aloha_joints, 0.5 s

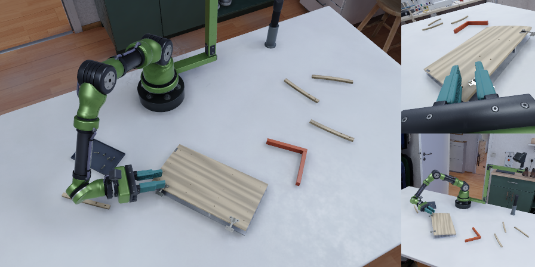R joints 50 59 3 84 6 123 -13, 359 -153 67, 16 96 -23, 99 -17 -1, 26. Camera 854 -260 967, -53 26 -81, 45 90 0
[0.870, 1.038, 0.044, 1.473, 0.113, 2.146, -0.226, 0.28]

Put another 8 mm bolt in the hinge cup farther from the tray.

[0.747, 0.774, -0.168, 1.698, 0.277, 1.826, -0.057, 0.28]
